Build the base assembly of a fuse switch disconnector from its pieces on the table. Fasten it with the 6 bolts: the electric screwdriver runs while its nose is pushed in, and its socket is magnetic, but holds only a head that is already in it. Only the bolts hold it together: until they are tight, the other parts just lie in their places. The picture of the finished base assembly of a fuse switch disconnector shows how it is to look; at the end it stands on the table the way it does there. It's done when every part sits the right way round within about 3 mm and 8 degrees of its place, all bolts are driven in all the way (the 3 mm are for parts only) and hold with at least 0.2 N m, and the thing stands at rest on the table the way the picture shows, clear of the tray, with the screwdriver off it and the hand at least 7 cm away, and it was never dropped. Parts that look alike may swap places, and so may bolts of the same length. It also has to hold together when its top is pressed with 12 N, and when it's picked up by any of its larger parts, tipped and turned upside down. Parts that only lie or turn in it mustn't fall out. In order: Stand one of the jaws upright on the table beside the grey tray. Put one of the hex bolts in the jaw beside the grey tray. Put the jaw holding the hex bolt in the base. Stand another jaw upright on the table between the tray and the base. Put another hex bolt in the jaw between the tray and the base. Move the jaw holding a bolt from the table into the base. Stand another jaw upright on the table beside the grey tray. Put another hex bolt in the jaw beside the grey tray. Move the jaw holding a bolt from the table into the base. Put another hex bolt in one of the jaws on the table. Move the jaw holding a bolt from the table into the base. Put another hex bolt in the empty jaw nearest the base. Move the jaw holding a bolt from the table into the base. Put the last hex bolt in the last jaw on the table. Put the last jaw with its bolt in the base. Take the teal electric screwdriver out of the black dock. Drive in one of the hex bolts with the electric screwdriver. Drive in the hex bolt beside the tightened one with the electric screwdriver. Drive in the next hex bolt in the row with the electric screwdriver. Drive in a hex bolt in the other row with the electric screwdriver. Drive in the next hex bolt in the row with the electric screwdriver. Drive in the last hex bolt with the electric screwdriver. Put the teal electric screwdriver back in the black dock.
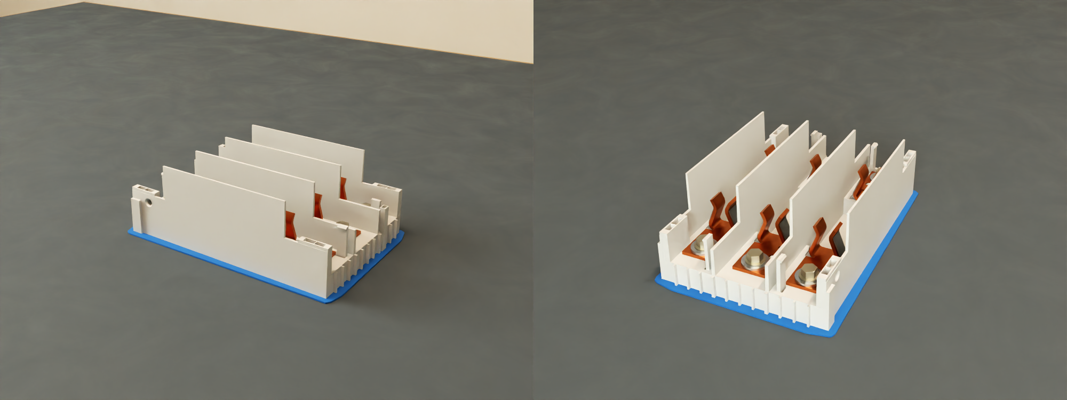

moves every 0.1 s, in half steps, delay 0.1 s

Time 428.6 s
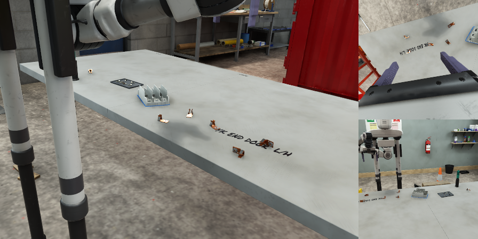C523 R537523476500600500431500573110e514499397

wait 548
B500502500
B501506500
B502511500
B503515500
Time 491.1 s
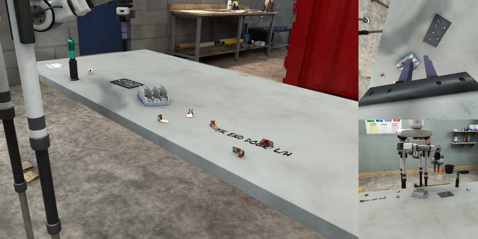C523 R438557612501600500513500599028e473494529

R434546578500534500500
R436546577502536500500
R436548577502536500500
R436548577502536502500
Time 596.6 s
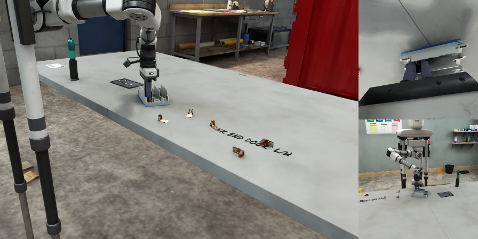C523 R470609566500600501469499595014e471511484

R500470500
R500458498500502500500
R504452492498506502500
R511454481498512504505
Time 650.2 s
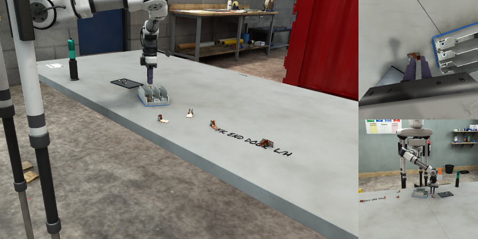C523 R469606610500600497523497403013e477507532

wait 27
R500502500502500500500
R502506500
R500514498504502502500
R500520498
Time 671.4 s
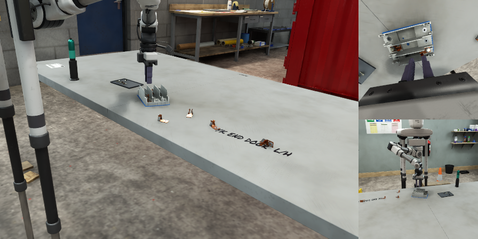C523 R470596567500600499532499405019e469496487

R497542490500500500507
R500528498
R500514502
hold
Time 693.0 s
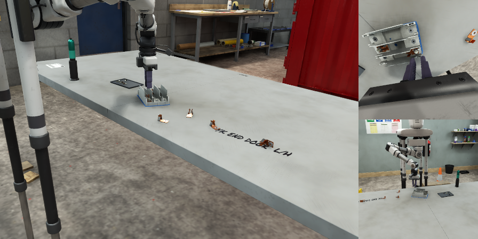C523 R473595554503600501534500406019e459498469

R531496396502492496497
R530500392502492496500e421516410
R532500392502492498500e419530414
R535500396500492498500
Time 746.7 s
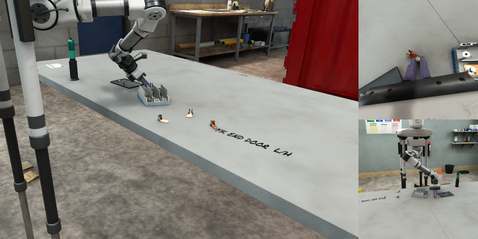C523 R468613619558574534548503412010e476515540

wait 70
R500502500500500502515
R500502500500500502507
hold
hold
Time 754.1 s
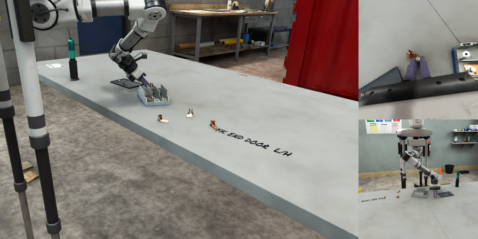C523 R468613619557575534548504412014e476515540

hold
R498494498
R496488496498502500496
R496482496496504502500
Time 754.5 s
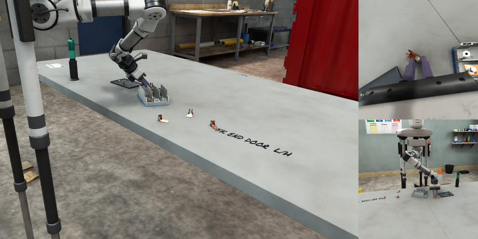C523 R467613618557575534548503412013e476514540

R494480498494508504500e495478510
R498482500491514511500
R500486504489520515500
R502490506489526521500
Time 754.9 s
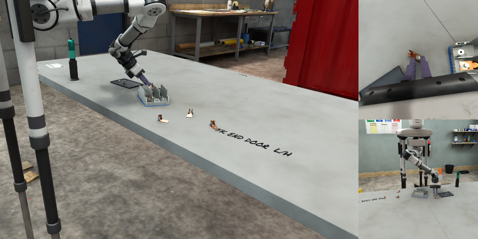C523 R467609618555579526541501409013e475511542

R502492508489528523500
R504494508491526524500
R504494506493526524500
R504494506495528524500
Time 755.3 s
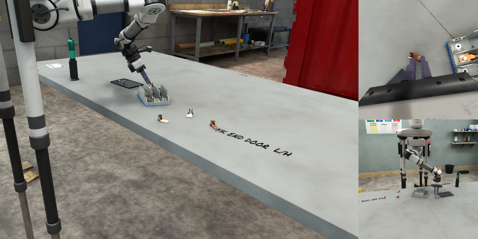C523 R467608619545589510523500403013e475511542

R504494508497528526500
R505494510497526526500
R506494508499526524500
R504494508499526524500
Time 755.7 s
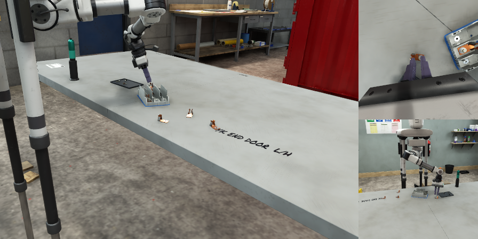C523 R468606621529596501504500400013e476514541

R504492508501528526500
R502492508503528526500
R502496508503526524500
R502500508505524522500
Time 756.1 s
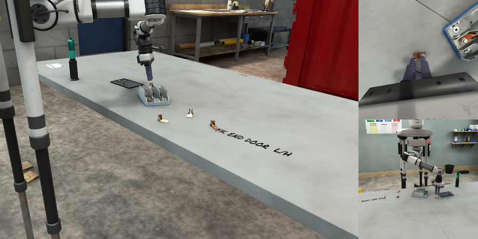C523 R469605623512599498484500401013e477518539

R504504508507520518500
R504504506509514512500
R500506502506508508500
hold
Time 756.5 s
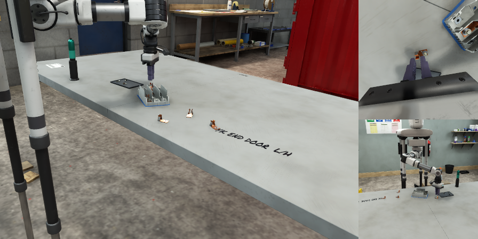C523 R470606624500600502472502404013e478522536

hold
hold
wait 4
R502500500500502500500
hold
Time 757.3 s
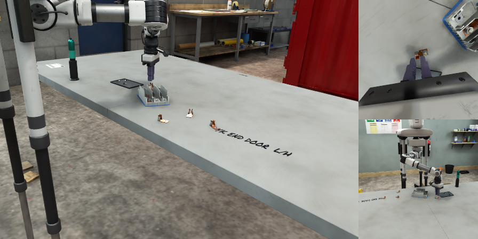C523 R469606624499600503471503404013e478522536

R500500500
hold
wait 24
R502502502498498500500
R502506504
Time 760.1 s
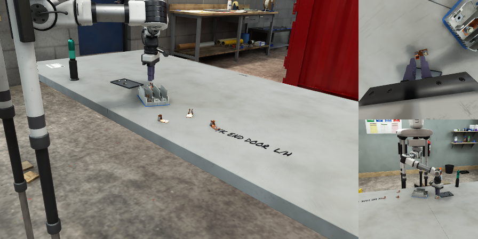C523 R470606624499600502471502404013e478522536

R502512504496498498500
R500518502496498498500
R500524502
R502526500498500500500
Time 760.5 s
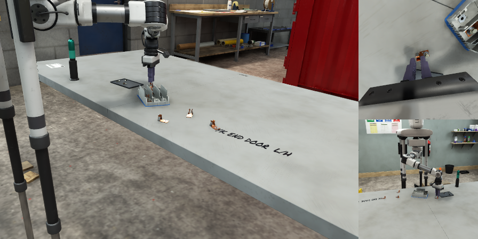C523 R470609625500600500472500404013e477524538

R502520500
R500514500
hold
R500502500
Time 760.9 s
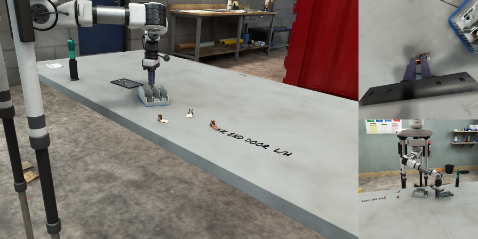C523 R470613625500600499472499404013e477526539

R502500500500500500486
hold
R500500500
hold
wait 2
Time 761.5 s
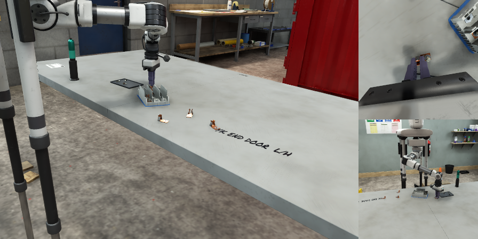C523 R470613625500600499472499404009e477526539

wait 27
R500496500
R500490502
R500476500
R500458494500498500500
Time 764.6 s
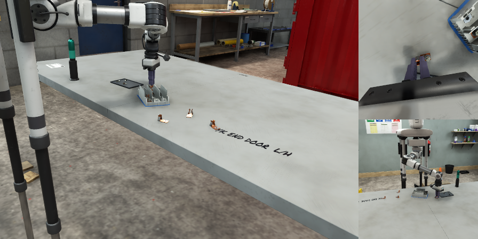C523 R470610625500600499472499404009e477524539

R501440484500494500500
R504428470500490500500
R507428450500484500500
R508438429500478500500
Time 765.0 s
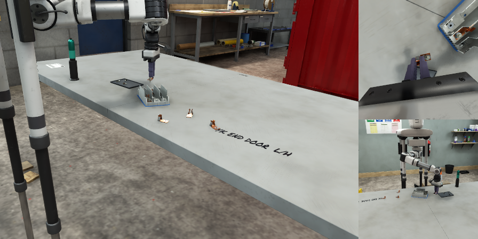C523 R471597619501600500478500402009e478516531

R509458411500474502500
R515482399500470502500
R518498393500466500500
R514504393498464500500
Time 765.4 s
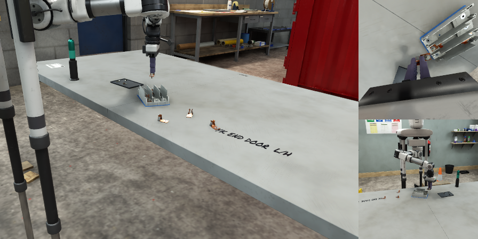C523 R474592599500600501499501400009e478511511

R512502393498466500500
R514500395498466502500
R515504403500468502500
R512514419500474500500
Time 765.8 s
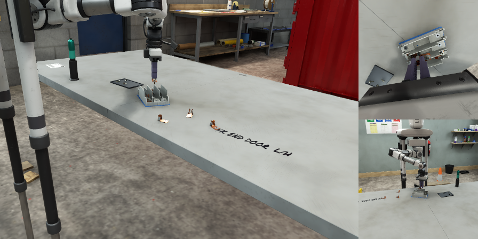C523 R477592578500600500524500403009e473509491

R507528442500482500500
R504540470
R501542490498496500500
R500536498
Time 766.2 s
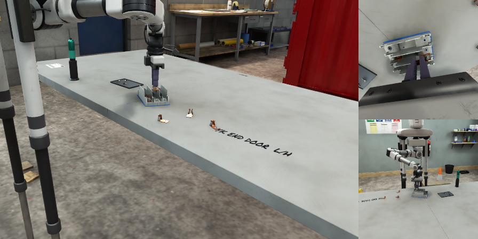C523 R478599570500600500532500405009e471512484

R498522500500500500500
hold
hold
hold
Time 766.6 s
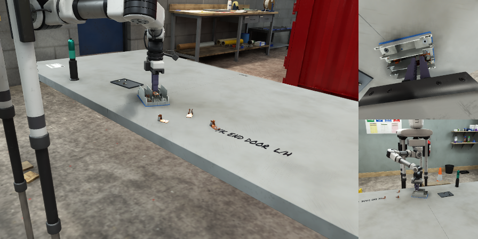C523 R477602570500600500532500405009e472514485

hold
R500500500
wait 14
R500502500
R504504500
R504508500502502500500
R504512498
R502514498
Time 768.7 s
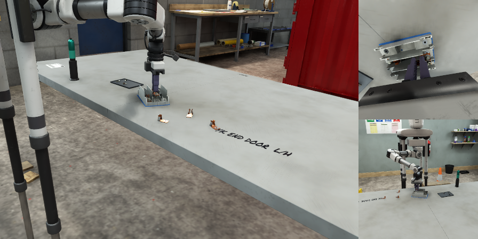C523 R478603570500600501531501405009e471515484

R502512498
R500510500
R500508500
R500510500
